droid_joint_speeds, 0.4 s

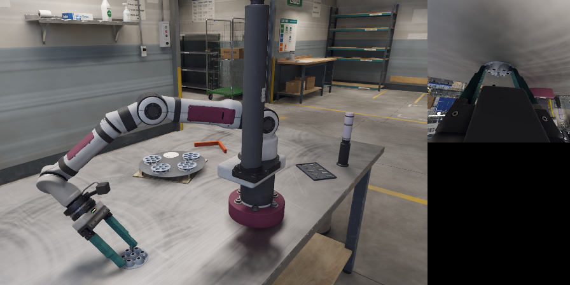R joints -59 73 56 -15 109 -13, 133 377 18, -58 -33 -74, 50 -87 0, 59. Camera -425 704 510, 61 -72 -33, -77 -64 -1

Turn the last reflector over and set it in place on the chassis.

[0.00, -0.05, 0.03, -0.01, 0.03, -0.01, 0.34]
